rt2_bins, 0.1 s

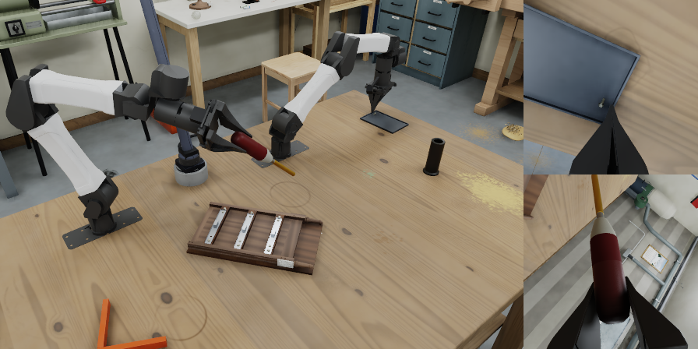R 321 -8 279, 74 62 -27, -36 69 63, 35. L 51 749 20, 1 0 -100, -97 -26 -1, 0. Camera 1027 -464 782, -67 47 -58, 59 81 -2

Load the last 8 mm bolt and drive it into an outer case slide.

0 128 128 128 128 128 128 153 129 128 128 128 128 128 255
